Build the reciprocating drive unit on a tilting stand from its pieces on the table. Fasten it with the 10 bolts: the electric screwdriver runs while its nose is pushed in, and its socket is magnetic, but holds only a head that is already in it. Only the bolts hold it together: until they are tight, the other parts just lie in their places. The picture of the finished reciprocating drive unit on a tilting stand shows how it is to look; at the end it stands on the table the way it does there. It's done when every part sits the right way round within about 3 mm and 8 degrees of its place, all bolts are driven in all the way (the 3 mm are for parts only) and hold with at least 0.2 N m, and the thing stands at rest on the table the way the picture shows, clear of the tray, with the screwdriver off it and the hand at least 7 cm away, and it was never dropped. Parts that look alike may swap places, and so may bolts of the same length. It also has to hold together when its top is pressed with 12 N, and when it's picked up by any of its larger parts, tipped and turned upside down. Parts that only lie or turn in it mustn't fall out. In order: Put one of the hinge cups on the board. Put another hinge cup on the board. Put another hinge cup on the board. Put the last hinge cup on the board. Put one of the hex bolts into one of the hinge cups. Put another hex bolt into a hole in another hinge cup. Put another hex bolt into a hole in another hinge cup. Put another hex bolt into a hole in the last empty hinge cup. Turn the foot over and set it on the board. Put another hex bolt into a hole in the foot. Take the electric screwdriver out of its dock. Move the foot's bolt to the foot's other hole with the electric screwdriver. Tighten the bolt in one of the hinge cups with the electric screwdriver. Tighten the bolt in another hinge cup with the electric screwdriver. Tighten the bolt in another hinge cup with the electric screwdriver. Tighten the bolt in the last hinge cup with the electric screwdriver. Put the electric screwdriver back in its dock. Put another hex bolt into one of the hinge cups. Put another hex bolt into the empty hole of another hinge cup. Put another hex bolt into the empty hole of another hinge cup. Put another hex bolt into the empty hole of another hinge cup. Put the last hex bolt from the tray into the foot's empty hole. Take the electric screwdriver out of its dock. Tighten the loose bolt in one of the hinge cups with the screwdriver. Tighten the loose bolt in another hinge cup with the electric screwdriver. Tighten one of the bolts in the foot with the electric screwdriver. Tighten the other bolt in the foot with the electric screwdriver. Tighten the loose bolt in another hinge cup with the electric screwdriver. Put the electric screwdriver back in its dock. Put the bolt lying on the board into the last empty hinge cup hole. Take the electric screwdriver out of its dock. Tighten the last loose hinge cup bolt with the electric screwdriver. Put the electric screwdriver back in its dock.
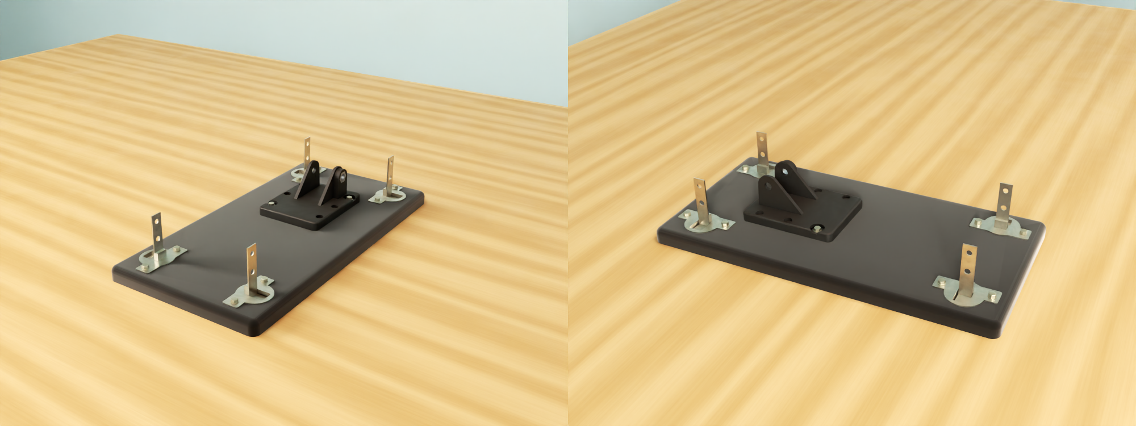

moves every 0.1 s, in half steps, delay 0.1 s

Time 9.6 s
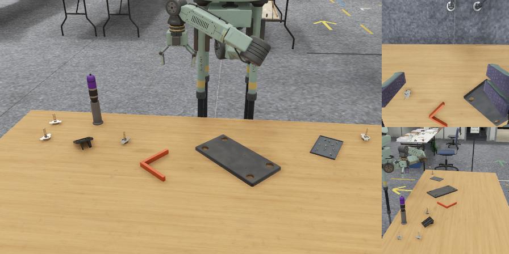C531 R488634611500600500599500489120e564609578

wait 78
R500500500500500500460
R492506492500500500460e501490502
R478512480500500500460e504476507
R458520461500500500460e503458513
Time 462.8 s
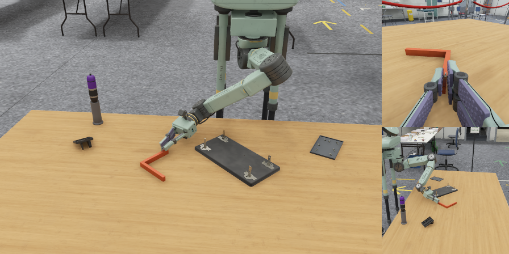C531 R477689537439526425423500563006e581618555

R509458498510502492500e544468513
R518456502520502484500e558454523
R529460507530502477500e564438532
R536466511538504472500e564430541
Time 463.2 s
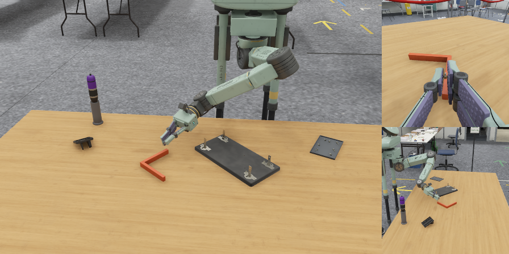C531 R479681537441538429423500564006e591609560

R537468509542502471500e555430542
R535468509546498474500e543440542
R537468509552490480500e540470530
R536470511557480487500e539512508
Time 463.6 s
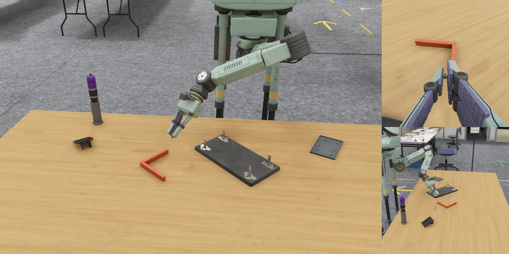C531 R487674539451568445423495563006e601598567

R540478512559472488500e532554487
R546488513559468486500e521580474
R550498514556466483500e506566477
R552502513555464478500
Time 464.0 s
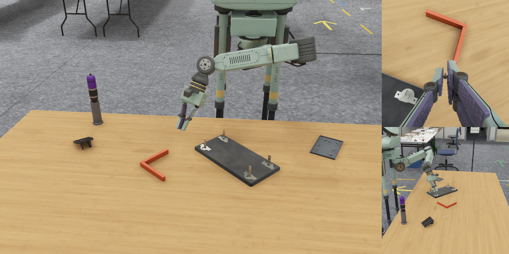C531 R495670542466589469411481542006e606609564

R556504514554460474500
R554502515550460473500
R556502514544458472500
R556500514538458472500e484486498
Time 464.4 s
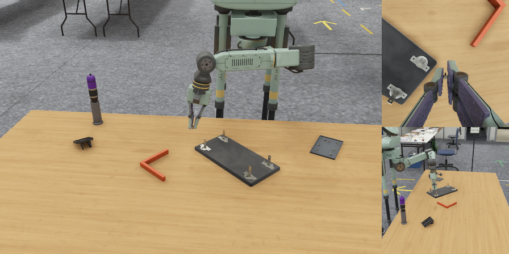C531 R508669545489599500401489506006e604610563

R556500514526458478500
R557502512516456483500
R557506510507456489500
R556506508504456493500e545512517
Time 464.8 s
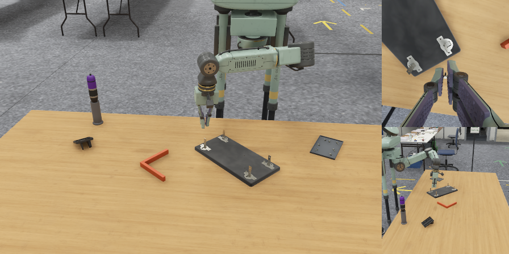C531 R518669548498599511402500479006e607607565

R554508507501456494500
R551512509501456494500
R551514510501456494500
R549516510501456494500
